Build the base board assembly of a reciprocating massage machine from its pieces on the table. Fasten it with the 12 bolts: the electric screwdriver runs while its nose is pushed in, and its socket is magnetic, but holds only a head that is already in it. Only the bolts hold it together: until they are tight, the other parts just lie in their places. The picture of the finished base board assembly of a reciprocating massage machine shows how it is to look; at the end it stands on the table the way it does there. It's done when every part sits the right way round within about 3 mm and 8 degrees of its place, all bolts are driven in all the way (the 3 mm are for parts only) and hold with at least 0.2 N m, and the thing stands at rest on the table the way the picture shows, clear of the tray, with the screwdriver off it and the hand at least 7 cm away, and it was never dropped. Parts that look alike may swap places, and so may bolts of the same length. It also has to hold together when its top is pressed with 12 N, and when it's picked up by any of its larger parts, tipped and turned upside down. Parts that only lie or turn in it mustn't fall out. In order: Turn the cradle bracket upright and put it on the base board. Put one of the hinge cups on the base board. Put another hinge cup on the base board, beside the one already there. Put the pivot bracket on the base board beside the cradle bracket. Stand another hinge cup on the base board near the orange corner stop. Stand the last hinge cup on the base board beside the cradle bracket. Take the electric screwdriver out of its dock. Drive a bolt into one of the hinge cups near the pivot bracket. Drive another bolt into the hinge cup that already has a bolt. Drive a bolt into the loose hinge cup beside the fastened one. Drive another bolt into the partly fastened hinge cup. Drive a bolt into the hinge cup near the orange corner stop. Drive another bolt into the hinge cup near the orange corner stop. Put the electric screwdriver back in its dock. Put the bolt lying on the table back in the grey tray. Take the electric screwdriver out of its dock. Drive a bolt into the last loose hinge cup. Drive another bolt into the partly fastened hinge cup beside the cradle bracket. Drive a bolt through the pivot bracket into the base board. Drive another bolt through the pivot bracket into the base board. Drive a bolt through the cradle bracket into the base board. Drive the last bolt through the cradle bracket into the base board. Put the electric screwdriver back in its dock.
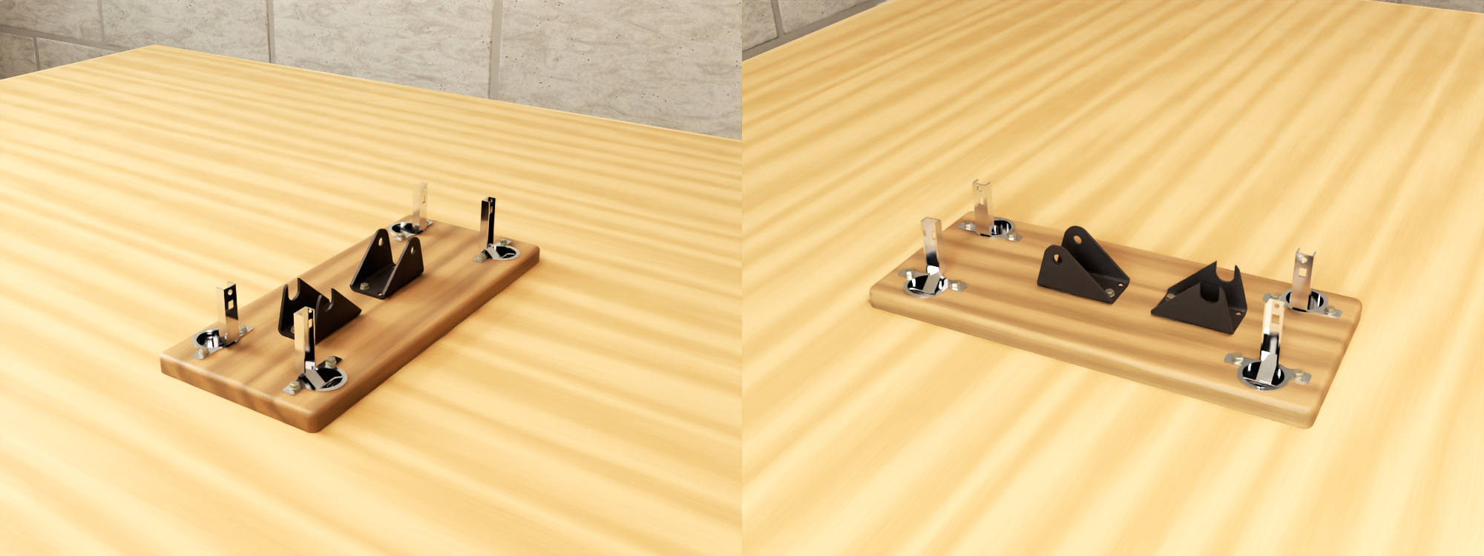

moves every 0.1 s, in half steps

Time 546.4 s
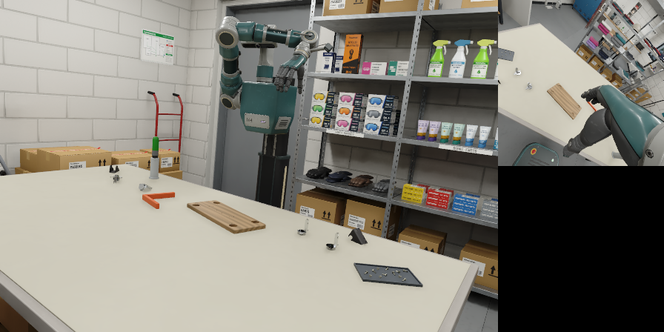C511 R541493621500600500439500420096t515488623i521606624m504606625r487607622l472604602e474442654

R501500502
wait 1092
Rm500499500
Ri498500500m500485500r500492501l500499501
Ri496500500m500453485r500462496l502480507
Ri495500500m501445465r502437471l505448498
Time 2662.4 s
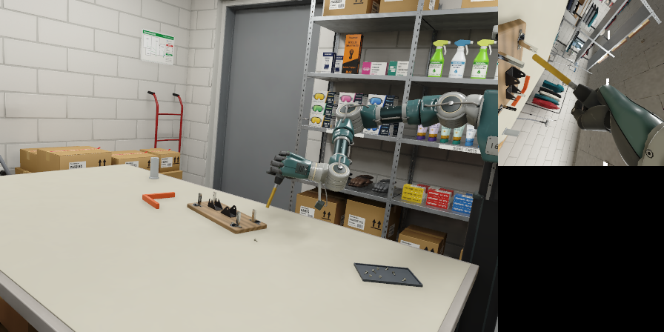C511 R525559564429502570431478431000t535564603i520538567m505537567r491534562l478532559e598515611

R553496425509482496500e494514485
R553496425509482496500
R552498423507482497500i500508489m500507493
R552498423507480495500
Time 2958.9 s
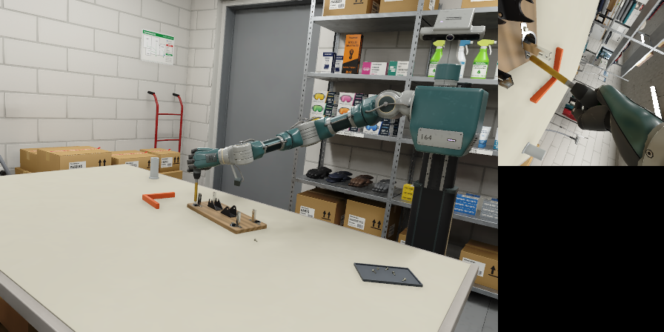C511 R449574613435530570427500432000t535564602i520539566m506538566r490535560l477534557e565535640

R504494494504498500500i501508491l501507493
R504494494504498500500
R504494494503500503500
R507496495503500503500
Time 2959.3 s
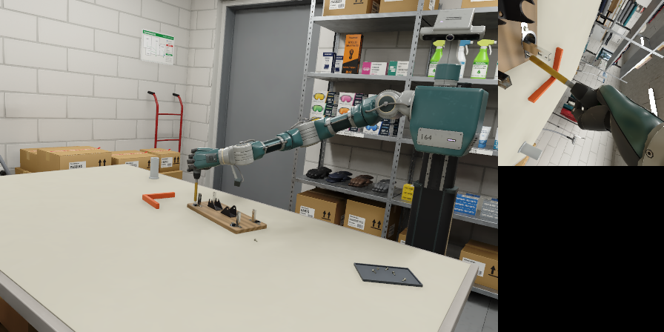C511 R450573611434527570427501431000t535564602i520539566m506538566r490535560l478534557e565535640

R507496495504500500500
R507494495
R505494496503500501500
R505494496503500503500
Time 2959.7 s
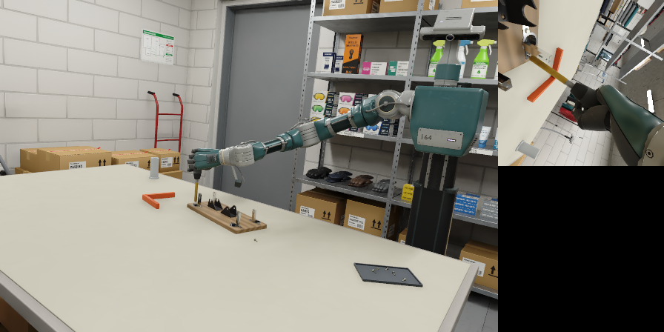C511 R450572610434524571428503431000t535564602i520539566m506538566r490535560l478534557e565536639

R505496496503500501500m499507493
R506494493504500500500
R507494495l500506493
R505494496503500501500
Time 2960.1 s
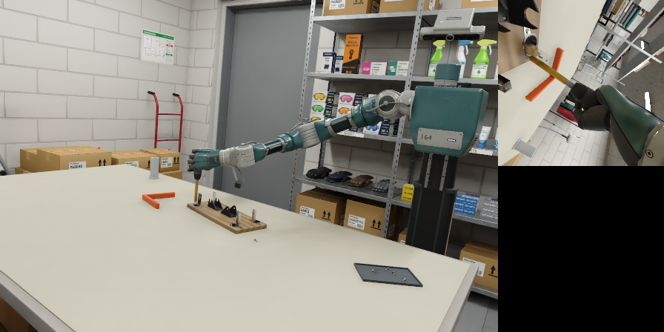C511 R451572609433521572427504431000t535564602i520539566m505538566r490535560l477534557e565536638

R505496496503500501500
R507496495504500500500
R507494495505500502500
R505494496r499510496
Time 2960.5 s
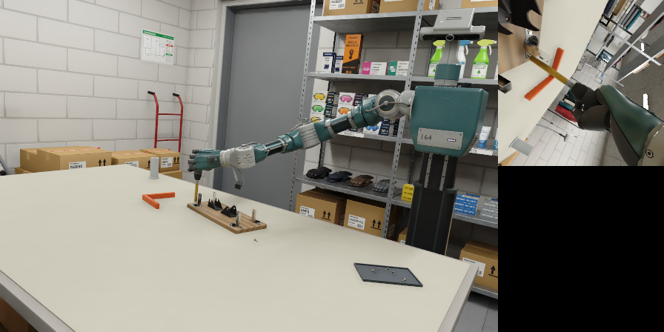C511 R451571608433517572427506432000t535564602i520539566m505538566r490535560l477534557e565537638

R505494496503500501500m500507493
R507494495504500500500i500509491
R506494493504500500500
R504494494503500501500
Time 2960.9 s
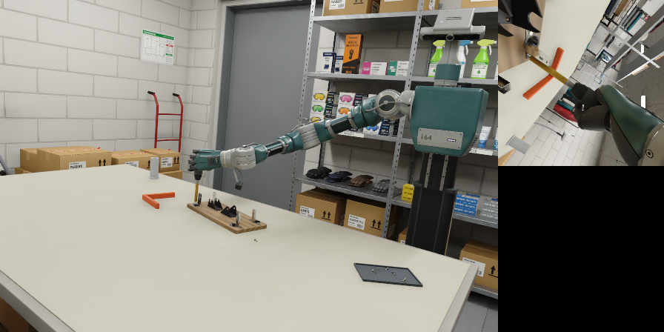C511 R451571607433514573427507432000t535564602i520539566m505538566r491535560l477534557e565538637

R505496496503500501500
hold
R504496498
hold
Rm501507493
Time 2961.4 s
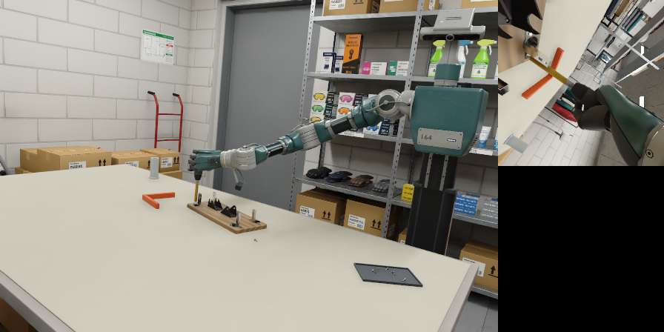C511 R452570606433513573427508432000t535564602i520539566m506538566r491535560l477534557e565538636

hold
hold
hold
hold
hold
Rm499508493
Rr498510495
hold
hold
hold
hold
Rl501507493
hold
hold
hold
hold
hold
Rm500507493
Rl500506492
hold
Rr499510496
hold
hold
hold
hold
Ri501508491
Rr499510495
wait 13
Rl501507493
hold
hold
R504498500m501507492
hold
R503498503
R503500503i500509491
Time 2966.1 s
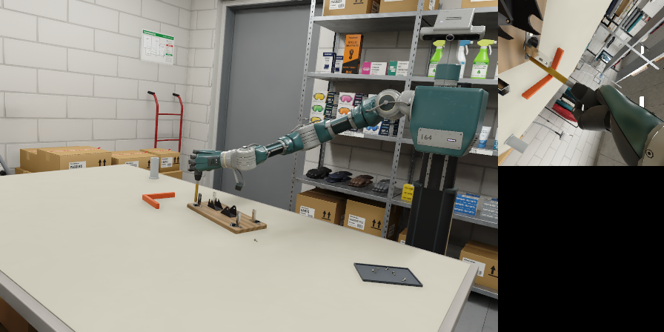C511 R452570606433513573427508432000t535564602i520539566m506538566r491535560l478534557e565538636

R503500501m500507493
R504502500l500506493
R504502500500500500500m499507493r498510496
R504502500502500499500
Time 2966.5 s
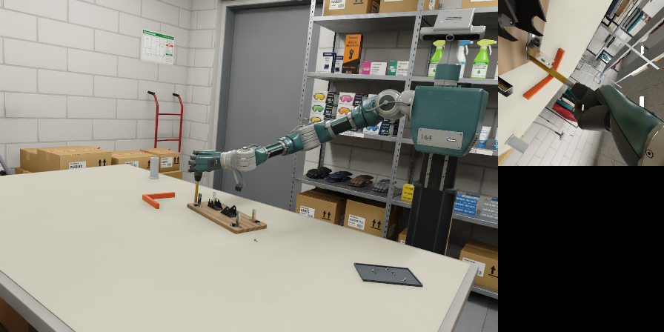C511 R452571606433513573427508432000t535564602i520539566m506538566r490535560l477534557e565539636

R504506498
R504508500503500501500
hold
R503506501
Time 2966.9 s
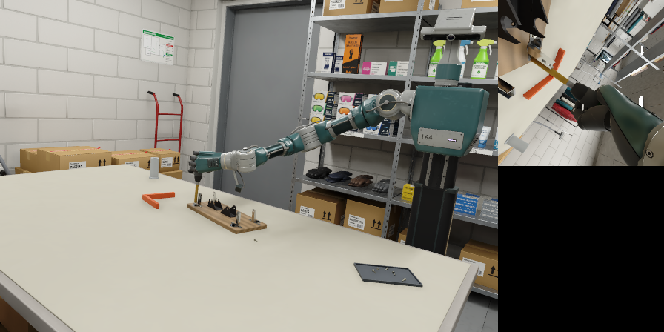C511 R452572606433512573427508432000t535564602i520539566m505538566r490535560l477534557e565539635

R503506501r499510496
R504508500
hold
hold
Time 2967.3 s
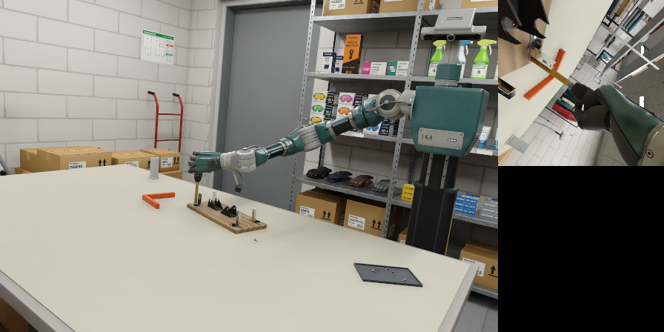C511 R452572606433512573427508432000t535564602i520539566m505538566r490535560l477534557e565540635

hold
hold
R504506500r499510495
R504508500
